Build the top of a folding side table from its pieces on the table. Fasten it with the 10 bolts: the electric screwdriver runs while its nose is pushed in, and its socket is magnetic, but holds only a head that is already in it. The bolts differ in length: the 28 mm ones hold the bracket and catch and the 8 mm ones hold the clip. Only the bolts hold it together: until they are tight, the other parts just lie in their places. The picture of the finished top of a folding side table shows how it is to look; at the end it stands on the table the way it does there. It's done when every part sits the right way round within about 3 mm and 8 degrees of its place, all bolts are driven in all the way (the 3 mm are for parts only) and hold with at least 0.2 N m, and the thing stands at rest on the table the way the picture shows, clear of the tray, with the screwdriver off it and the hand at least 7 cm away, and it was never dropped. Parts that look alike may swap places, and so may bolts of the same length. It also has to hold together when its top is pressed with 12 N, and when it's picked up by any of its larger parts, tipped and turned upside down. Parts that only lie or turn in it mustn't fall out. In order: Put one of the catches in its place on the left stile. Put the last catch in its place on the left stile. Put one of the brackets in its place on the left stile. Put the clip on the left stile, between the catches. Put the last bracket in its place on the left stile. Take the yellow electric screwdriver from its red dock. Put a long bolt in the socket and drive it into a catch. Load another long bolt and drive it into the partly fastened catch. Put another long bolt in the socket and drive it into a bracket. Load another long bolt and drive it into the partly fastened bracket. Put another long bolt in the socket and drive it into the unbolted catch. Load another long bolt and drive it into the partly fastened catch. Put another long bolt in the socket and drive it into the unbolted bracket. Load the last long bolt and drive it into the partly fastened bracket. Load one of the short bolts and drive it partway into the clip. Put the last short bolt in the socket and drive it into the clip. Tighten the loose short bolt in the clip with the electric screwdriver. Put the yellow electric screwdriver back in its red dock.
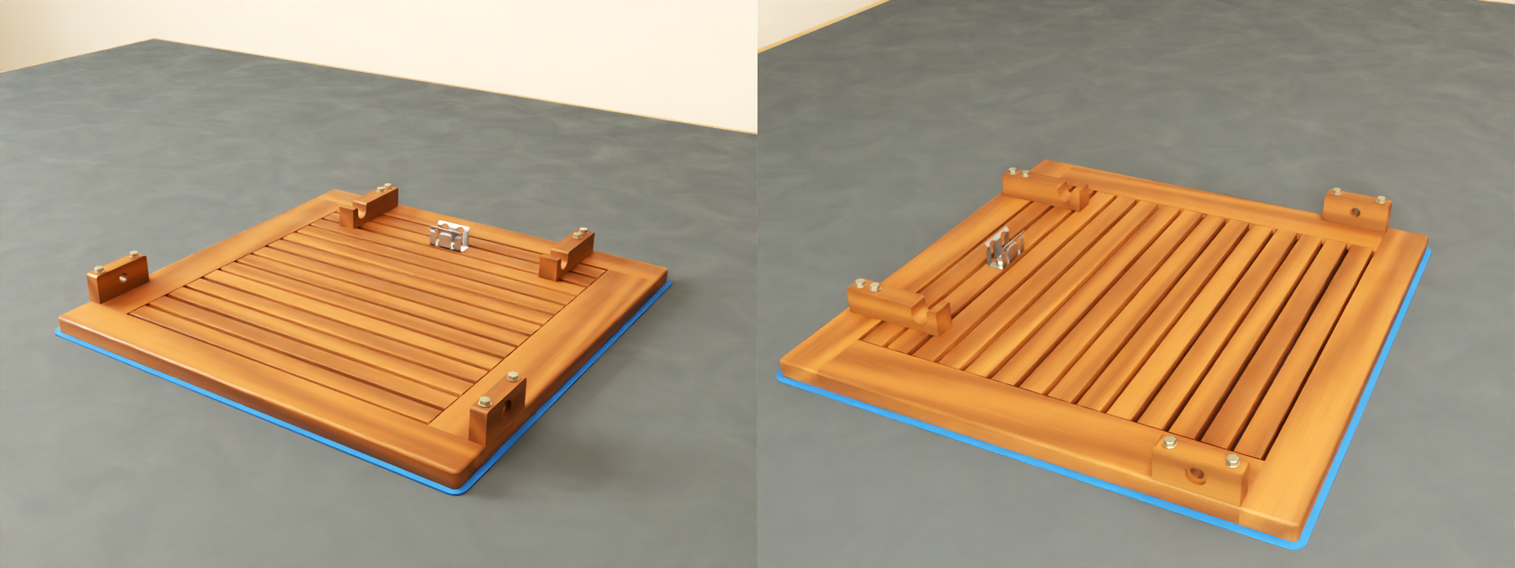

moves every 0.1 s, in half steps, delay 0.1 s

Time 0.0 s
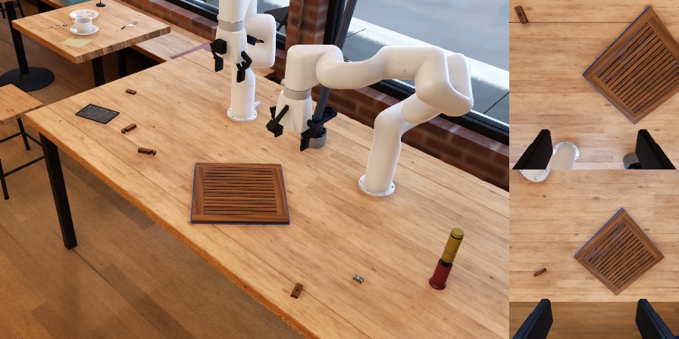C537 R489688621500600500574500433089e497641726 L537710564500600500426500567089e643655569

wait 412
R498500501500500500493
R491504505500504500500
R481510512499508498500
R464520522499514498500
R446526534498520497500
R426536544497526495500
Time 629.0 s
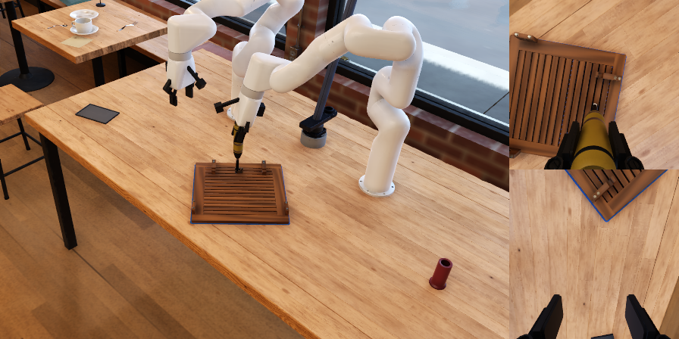C537 R447728649500600500439500421070e533649709 L497740614476597493478501597033e609642608

L502498499
L502492499
L500490500
L499484498
L497476499
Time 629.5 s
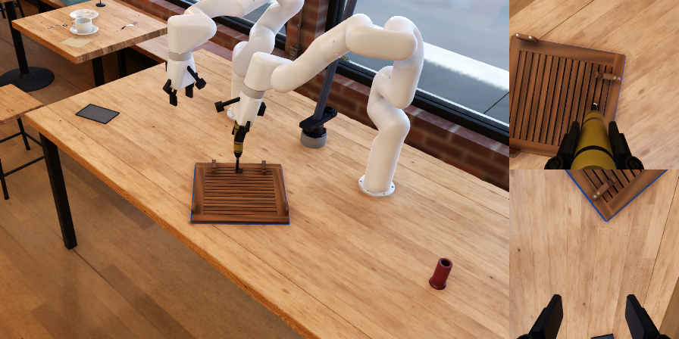C537 R447728649500600500439500421070e533649709 L498739614475597493478501597033e610642609

L498472501
L498478501
L500482500
hold
hold
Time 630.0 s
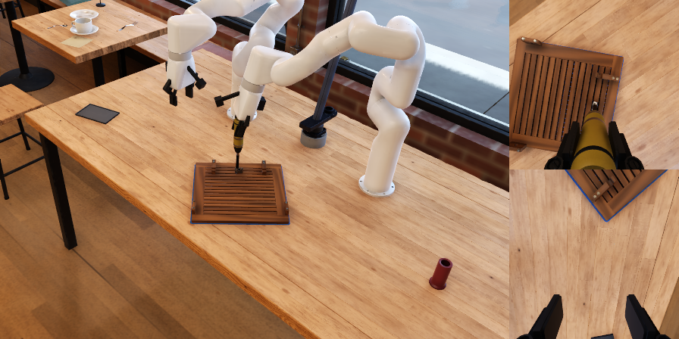C537 R447728649500600500439500421070e533649709 L497734614476597493478501597033e612641609

hold
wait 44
L500498500500498500500
L500496500500494500500
L503496501500486500500
L507498500500476500500
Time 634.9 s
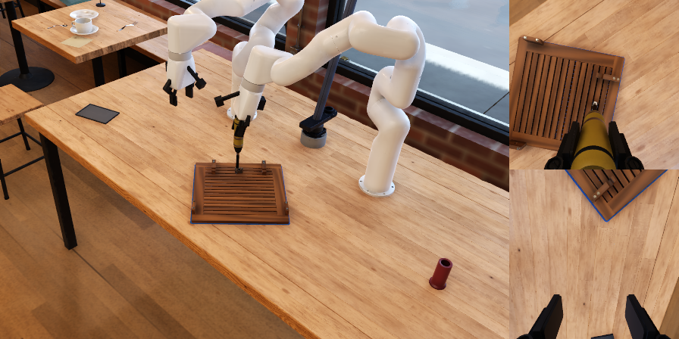C537 R447728649500600500439500421070e533649709 L498734614476597493475501597033e612641609

L510498501499468498500
L510498501499460498500
L508498502500458500500
L510500501500464500500
L509500499500472500500
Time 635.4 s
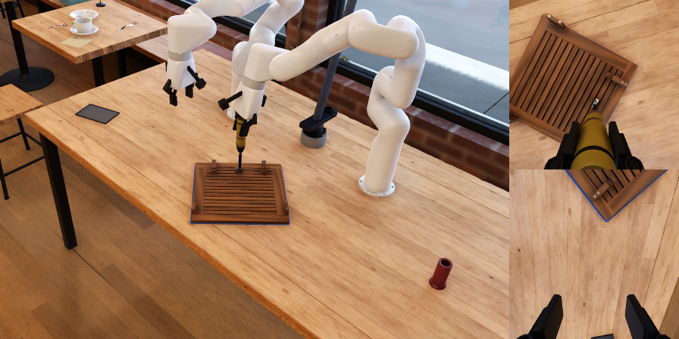C537 R447728649500600500439500421070e533649709 L500734614480597486446501584033e612641610

L504498500500482500500
L502498499500490500500
hold
hold
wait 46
L500504500
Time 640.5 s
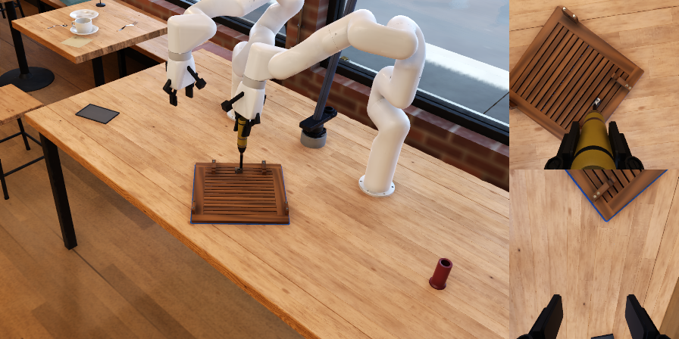C537 R447728649500600500439500421070e533649709 L501734614482597483436501577033e612641610

L500510500
L502514499
L500512500
L500508500
L500508500
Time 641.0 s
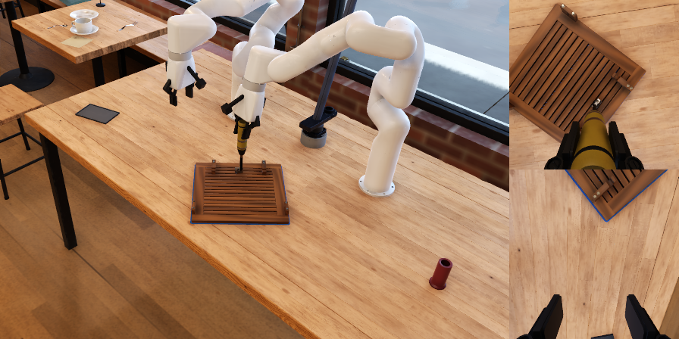C537 R447728649500600500439500421070e533649709 L501737614482597483436501577033e611642609

L500504500
L500504500
L500502500
L500504500
hold
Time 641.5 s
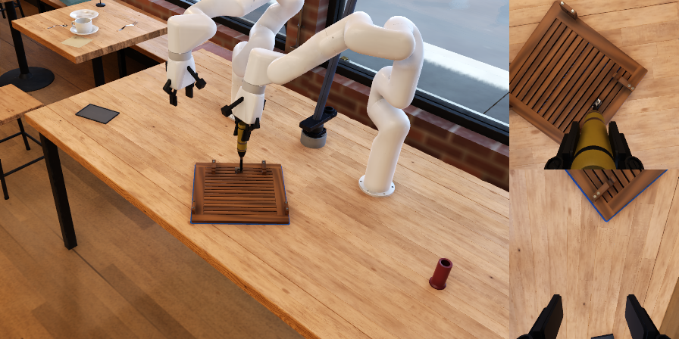C537 R447728649500600500439500421070e533649709 L501739614482597483436501577033e610642609

hold
hold
hold
hold
hold
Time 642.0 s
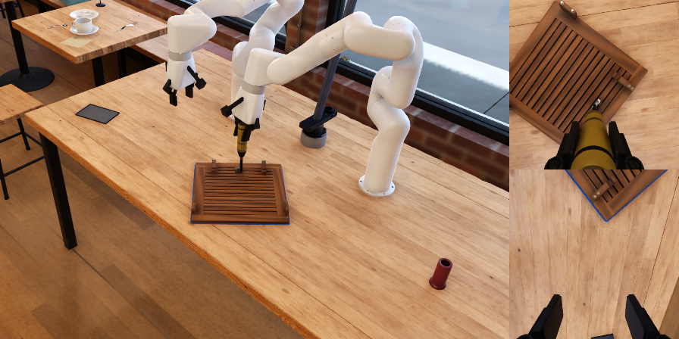C537 R447728649500600500439500421070e533649709 L501739614482597483436501577033e610642609

hold
hold
hold
hold
hold
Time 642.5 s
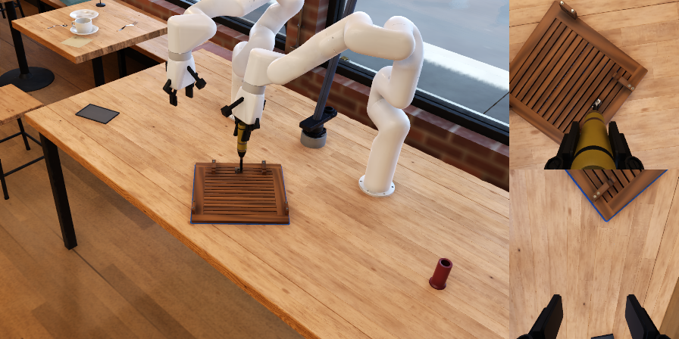C537 R447728649500600500439500421070e533649709 L501739614482597483436501577033e610642609

hold
L500502500
L500506500
L502508499
L502512499
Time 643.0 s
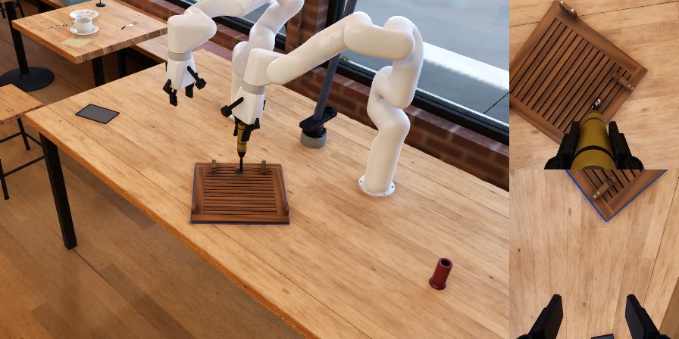C537 R447728649500600500439500421070e533649709 L501739614482597483436502577033e609642609

hold
hold
hold
hold
hold
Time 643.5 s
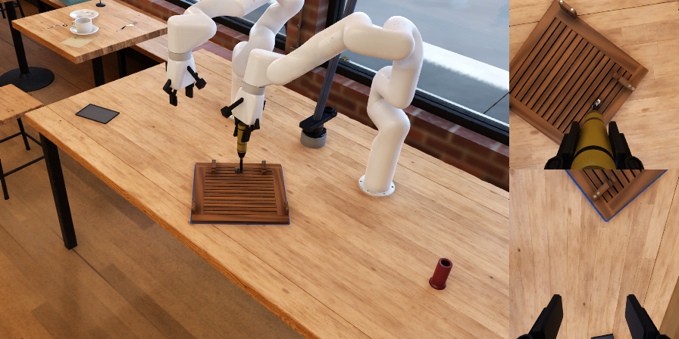C537 R447728649500600500439500421070e533649709 L501739614482597483436502577033e609642609

hold
L502510499
hold
hold
L503508501
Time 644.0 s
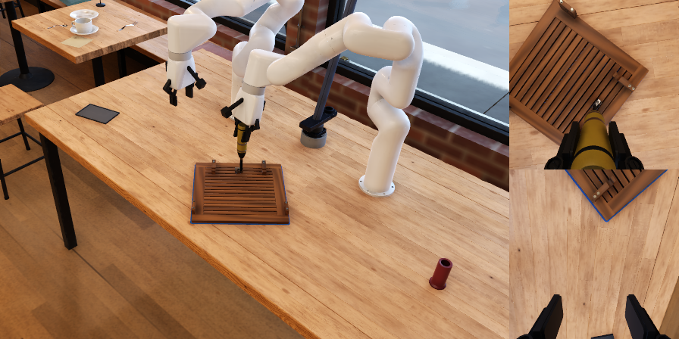C537 R447728649500600500439500421070e533649709 L501740614482597483436502577033e609642609

hold
hold
hold
L502510499
hold
